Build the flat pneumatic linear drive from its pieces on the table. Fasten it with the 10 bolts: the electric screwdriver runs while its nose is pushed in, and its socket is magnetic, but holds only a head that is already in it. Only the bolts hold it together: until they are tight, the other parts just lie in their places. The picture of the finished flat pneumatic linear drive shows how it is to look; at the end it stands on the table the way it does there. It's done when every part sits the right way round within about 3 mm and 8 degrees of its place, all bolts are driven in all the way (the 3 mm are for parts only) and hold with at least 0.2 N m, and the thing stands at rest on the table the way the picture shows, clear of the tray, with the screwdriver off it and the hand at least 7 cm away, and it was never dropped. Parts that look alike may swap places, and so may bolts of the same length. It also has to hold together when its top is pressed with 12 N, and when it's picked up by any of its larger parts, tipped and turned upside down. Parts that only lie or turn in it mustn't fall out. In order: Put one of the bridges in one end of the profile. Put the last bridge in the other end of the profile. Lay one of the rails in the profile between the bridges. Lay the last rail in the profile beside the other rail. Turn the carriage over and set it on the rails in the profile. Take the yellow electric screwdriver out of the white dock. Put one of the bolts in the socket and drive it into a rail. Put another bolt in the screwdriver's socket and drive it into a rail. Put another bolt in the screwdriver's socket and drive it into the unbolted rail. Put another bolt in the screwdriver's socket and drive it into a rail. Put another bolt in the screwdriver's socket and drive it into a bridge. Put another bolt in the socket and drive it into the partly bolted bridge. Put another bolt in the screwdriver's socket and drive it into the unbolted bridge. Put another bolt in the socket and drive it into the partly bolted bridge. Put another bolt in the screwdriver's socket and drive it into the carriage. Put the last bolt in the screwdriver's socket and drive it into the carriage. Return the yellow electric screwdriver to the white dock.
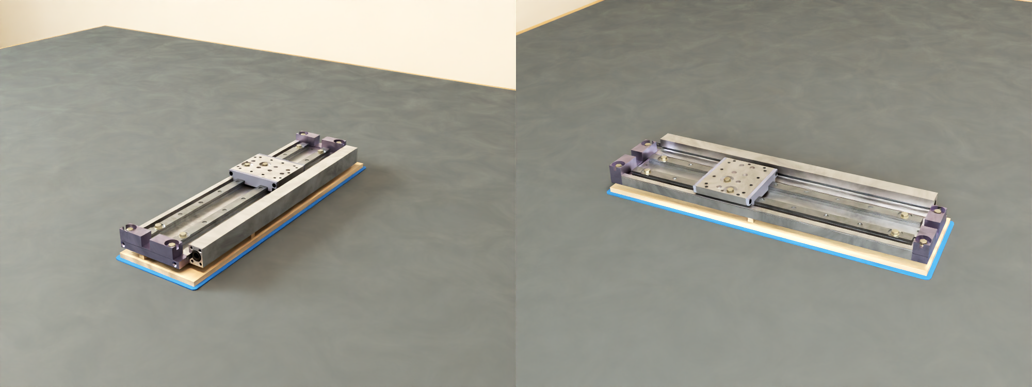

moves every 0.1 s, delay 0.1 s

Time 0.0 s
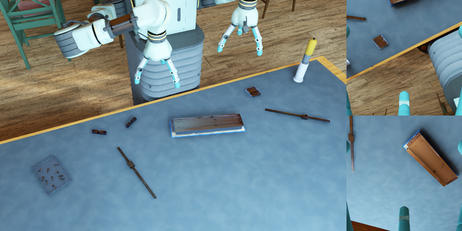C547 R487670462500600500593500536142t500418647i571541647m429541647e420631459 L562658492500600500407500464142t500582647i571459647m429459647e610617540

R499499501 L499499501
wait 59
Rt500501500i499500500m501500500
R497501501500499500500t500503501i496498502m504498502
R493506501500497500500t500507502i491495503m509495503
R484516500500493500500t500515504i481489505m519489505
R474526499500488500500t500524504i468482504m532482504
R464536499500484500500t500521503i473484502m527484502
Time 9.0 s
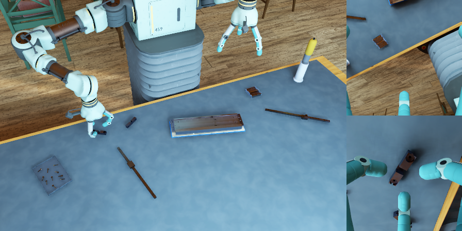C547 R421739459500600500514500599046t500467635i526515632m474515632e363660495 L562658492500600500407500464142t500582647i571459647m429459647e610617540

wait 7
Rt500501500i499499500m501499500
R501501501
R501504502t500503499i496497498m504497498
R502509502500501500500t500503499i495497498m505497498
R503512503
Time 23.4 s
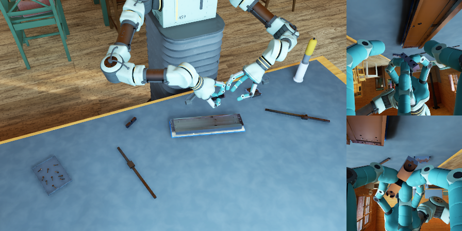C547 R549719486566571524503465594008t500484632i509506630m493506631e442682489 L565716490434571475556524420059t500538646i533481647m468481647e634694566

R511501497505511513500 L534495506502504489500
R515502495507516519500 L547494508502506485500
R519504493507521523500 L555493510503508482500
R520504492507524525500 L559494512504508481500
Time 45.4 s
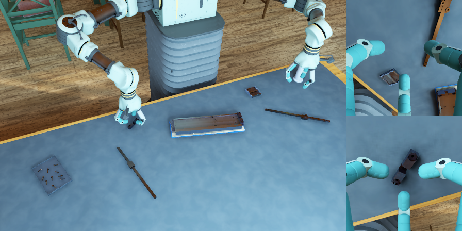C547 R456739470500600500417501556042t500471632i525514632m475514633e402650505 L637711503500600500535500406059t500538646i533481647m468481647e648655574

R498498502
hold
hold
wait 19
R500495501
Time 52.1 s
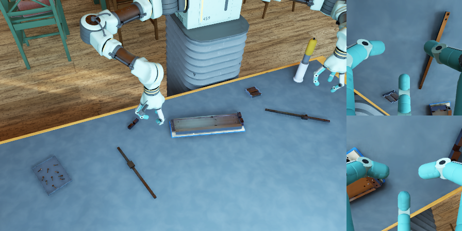C547 R479729465500600500446501584042t500471632i525514632m475514633e425648504 L665711497500600500535500406059t500538646i533481647m468481647e676655567

R489504504500541500500i501501500
R489503503500541500500
R489503503500541500500
R488503503500540500500e495502505
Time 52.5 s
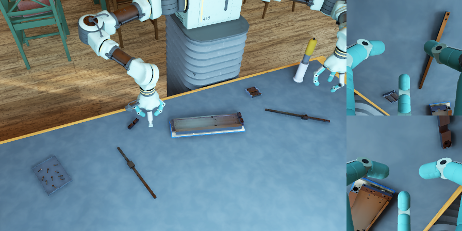C547 R475731466500600500495500600043t500470632i526515632m475514633e422651507 L665711497500600500535500406059t500538646i533481647m468481647e676655567

R488504504500540500500t500499500m499501500
R488504503499540500500
R489504503500541500500
R490503503500541500500
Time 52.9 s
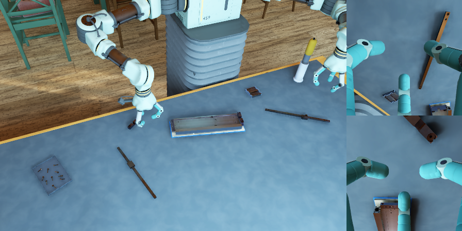C547 R471733467500600499544500590044t500470632i526515632m474515633e420652510 L665711497500600500535500406059t500538646i533481647m468481647e676655567

R489503503500541500500i501500500
R489503503500540500500
R489504504500540500500
R490503504500541500500
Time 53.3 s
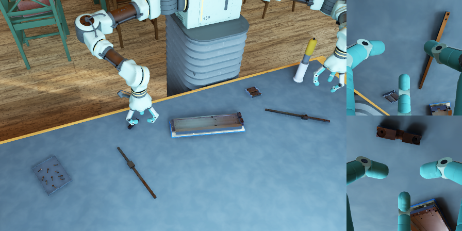C547 R467735467501600500583500556045t500470632i527515633m474515633e418653513 L665711497500600500535500406059t500538646i533481647m468481647e676655567

R489503503500541500500t500499500i501501500m499500500
R490502503500541500500
R489503503500540500500
R489503503500540500500
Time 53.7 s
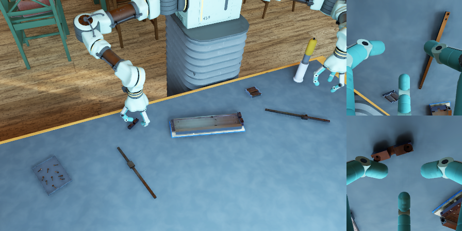C547 R463736468501600500600499508047t500469633i527516633m473515633e416654516 L665711497500600500535500406059t500538646i533481647m468481647e676655567

R488503503500539500500
R490503503500537500500
R491502503500532500500m500501500
R494501502500524500500
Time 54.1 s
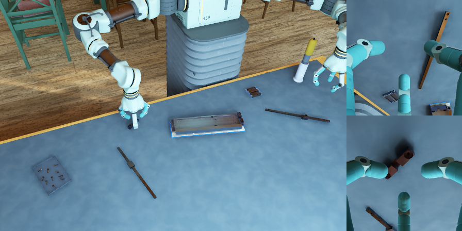C547 R459738469501600500592499460047t500469632i528516633m473515633e414655518 L665711497500600500535500406059t500538646i533481647m468481647e676655567

R496500502500515500500
R499500502
hold
hold
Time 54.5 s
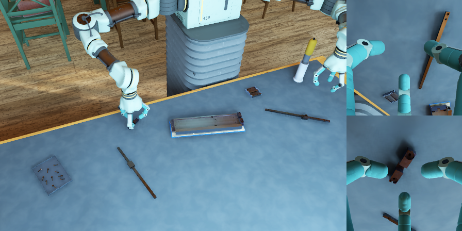C547 R457739469501600500583499444047t500469632i528516633m473516633e414655519 L665711497500600500535500406059t500538646i533481647m468481647e676655567

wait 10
R500500501t500500501i499499500m501499500
R500503501t500502500i496498498m504497498
R500507501t500503499i495497498m506496497
R500511501t500503498i495497498
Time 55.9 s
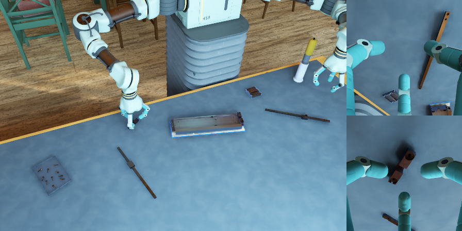C547 R457739469501600500583499445045t500469633i526515632m474515633e414655519 L665711497500600500535500406059t500538646i533481647m468481647e676655567

R500512501m503498499
R500512500t500504499i495497499m504498499
R499509500
R499507501t500504500m503498500
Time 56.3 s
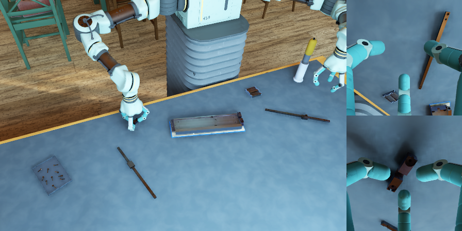C547 R457744469501600500583499445034t500473631i521512630m480512630e414656518 L665711497500600500535500406059t500538646i533481647m468481647e676655567

R500503501t500503500i498499500m503498500
Rt500503500i498499500
Rt500503500i497499500m503498500
Rt500502502i500500503m500500503
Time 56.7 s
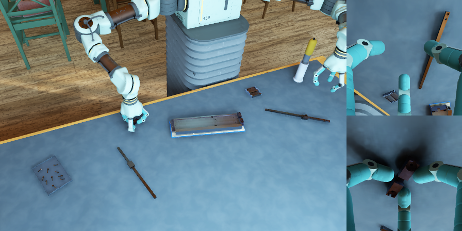C547 R457746469501600500583499445026t500477631i518510630m483510630e415657517 L665711497500600500535500406059t500538646i533481647m468481647e676655567

R500499501t500504502i499499503m501499503
Rt500504501i498499502m502499502
Rt500505500i496498500m504498500
Rt500505500i496497500m505497500
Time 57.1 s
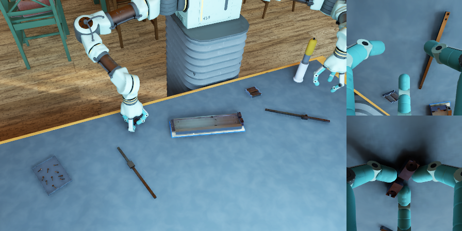C547 R457746469501600500583499445021t500481633i516509633m484509633e415657517 L665711497500600500535500406059t500538646i533481647m468481647e676655567

Rt500499500i496497500
Ri496497500m499500500
Ri498498499
Rt500504498i499499498m503498498
